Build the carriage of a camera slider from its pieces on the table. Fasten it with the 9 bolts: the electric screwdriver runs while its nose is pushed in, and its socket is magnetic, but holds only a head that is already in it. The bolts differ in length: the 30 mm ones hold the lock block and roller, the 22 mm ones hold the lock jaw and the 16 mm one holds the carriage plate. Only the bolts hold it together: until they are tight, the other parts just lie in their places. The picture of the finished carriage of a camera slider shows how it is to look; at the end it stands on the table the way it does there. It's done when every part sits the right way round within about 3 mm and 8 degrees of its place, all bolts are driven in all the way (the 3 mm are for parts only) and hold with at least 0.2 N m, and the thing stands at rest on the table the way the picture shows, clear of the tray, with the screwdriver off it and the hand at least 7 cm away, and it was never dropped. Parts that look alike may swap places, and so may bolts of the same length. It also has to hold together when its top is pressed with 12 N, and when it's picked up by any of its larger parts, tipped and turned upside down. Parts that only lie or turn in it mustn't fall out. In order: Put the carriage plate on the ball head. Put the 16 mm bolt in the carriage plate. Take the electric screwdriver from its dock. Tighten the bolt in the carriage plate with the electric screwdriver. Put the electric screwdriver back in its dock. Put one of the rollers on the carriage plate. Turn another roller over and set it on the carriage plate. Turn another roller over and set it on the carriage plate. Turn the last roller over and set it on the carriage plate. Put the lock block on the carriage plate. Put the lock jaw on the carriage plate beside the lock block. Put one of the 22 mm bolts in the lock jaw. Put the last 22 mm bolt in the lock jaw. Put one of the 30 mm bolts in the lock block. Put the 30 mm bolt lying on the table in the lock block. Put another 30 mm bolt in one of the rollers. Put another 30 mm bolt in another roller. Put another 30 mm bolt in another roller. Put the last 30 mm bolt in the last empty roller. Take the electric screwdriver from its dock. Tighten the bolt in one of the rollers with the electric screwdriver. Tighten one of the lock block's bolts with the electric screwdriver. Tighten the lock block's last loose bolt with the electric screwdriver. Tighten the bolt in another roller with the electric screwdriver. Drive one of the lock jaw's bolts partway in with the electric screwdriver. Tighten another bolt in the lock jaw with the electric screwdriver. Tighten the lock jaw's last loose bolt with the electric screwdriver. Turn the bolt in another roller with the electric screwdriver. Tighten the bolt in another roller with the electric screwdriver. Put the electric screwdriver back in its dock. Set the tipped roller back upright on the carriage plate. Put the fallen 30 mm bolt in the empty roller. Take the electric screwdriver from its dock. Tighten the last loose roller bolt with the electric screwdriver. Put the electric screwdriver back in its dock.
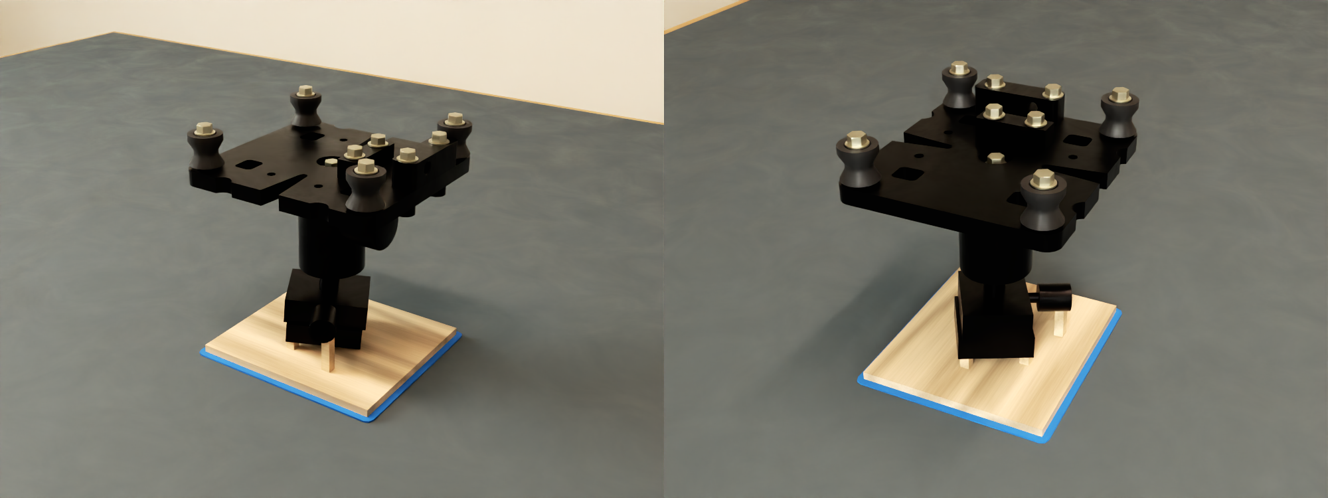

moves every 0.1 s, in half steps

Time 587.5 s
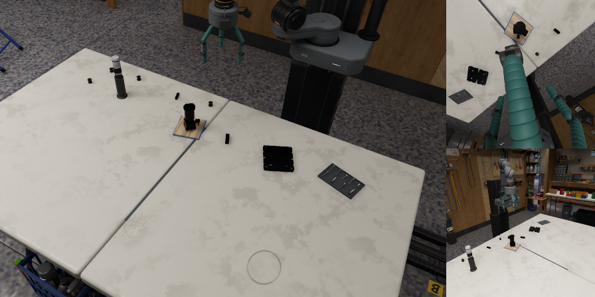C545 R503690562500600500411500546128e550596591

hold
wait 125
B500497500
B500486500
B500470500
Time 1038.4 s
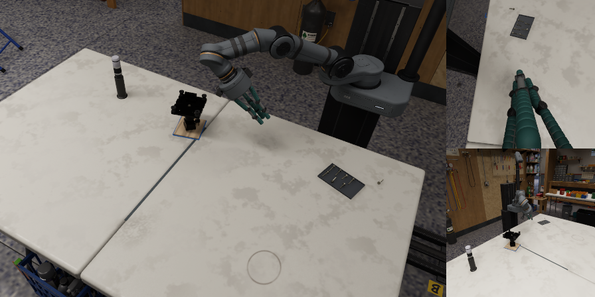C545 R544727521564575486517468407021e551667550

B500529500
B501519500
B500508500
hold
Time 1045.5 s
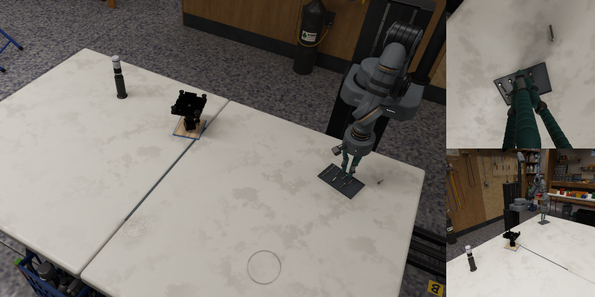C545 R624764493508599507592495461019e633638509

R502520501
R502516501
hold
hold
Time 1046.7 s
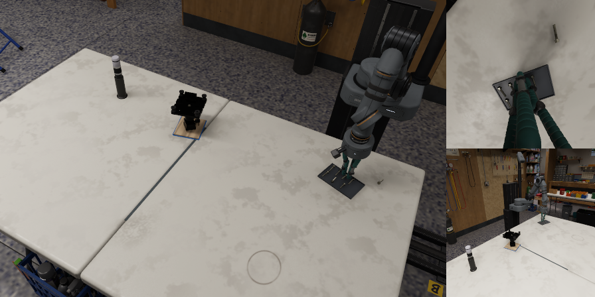C545 R625768493508599507592495461012e632640507

hold
hold
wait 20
R497492501
R494476501502498501500
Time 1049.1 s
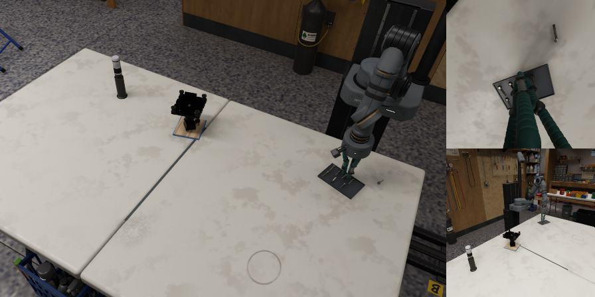C545 R624766493508599507592495461012e632639508

R479464508505492503500
R447460521511480509500
R422462534513472513500
R410462538515470517500
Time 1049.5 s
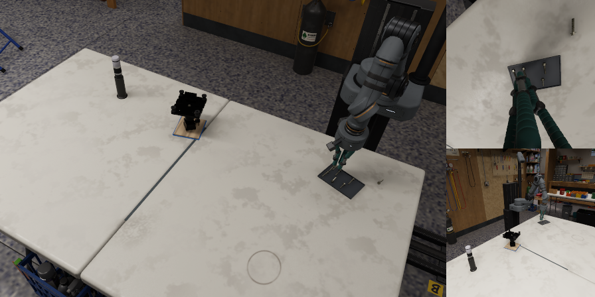C545 R612758499500599514597504475012e632635513

R411462541517468518500
R412462539520468517500
R410464538520468517500
R407464539520468517500
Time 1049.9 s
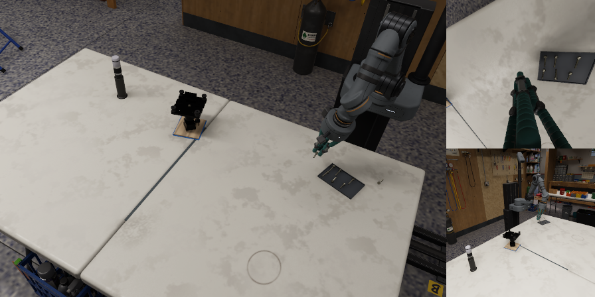C545 R593750507484596525599517499012e630634517

R407466539521468516500
R411468541524468515500
R412468539524468515500
R412470539526468514500
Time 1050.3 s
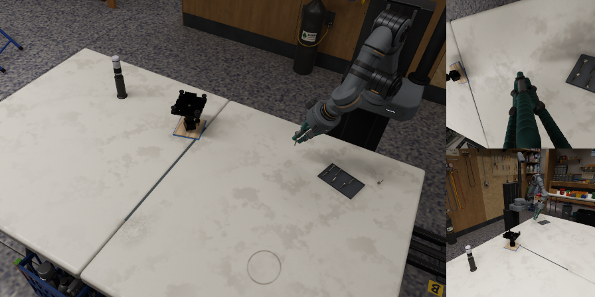C545 R574743515468589534594524525011e626634519

R410470538528470513500
R408470537528470513500
R408472537528472513500
R409474540530472512500
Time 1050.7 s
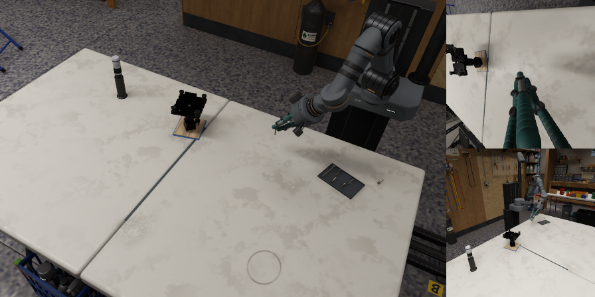C545 R555736524453578542584524549011e620635519

R409474540531472510500
R408474541531474510500
R407476543534474510500
R407478543535476508500
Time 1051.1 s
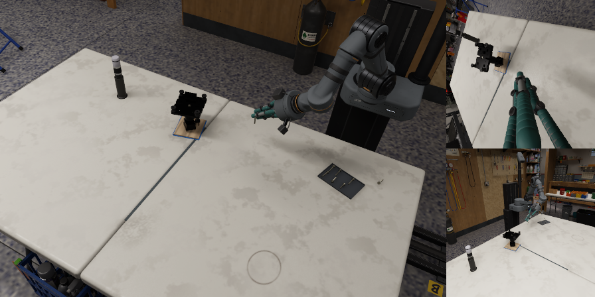C545 R535731533440563549572514568011e611639519

R407482539535476508500
R406486537535478508500
R404486539537480509500
R407486539538480507500
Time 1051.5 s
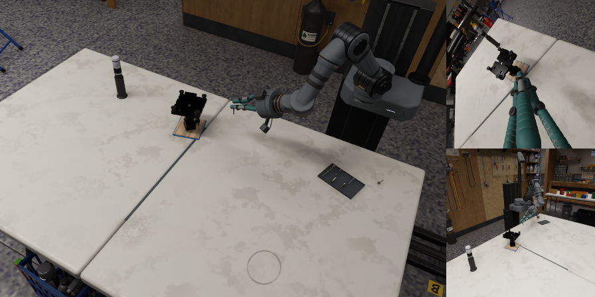C545 R515727541430546554560498580011e599645519

R409488540539482506500
R409492540541484507500
R407496539541484507500
R404498536541484507500
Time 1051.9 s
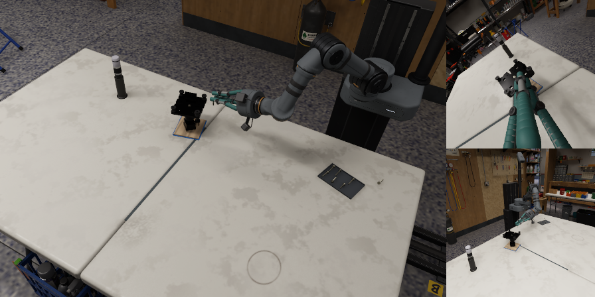C545 R495725549422527557552476582011e584655521

R406498537541486507500
R409496540540488504500
R421498535537488505500
R437504529530490505500
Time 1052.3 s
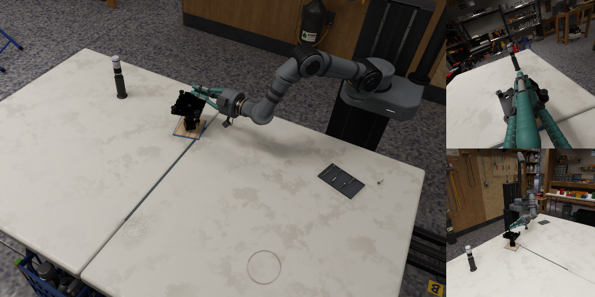C545 R477725557417508556547456576011e571669527

R458514518519492503500
R480524509509496501500
R494526501
R500514500
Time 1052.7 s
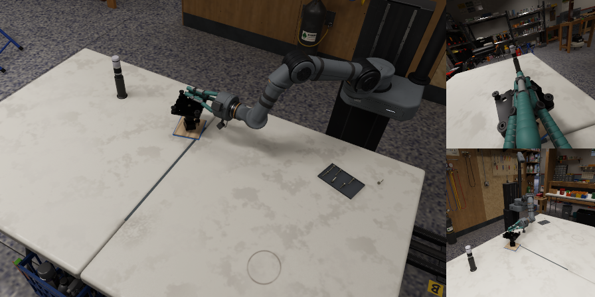C545 R473728559416504554546452575011e566677530

hold
hold
R500502500
hold
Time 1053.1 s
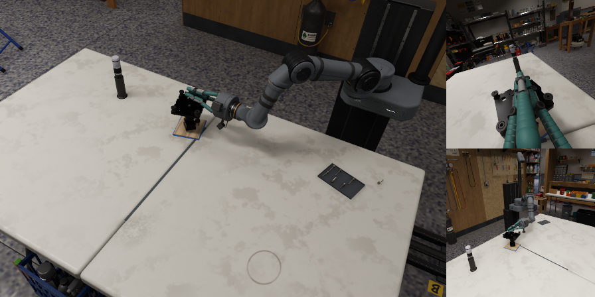C545 R473729559416504554546452575011e566677530

hold
hold
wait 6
R500502500503500499500
R499504502504500500500
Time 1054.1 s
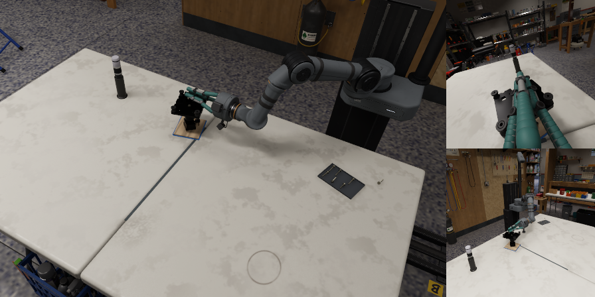C545 R473729559416504554546451574011e566677530

R497504501
R498506499
hold
R500502500
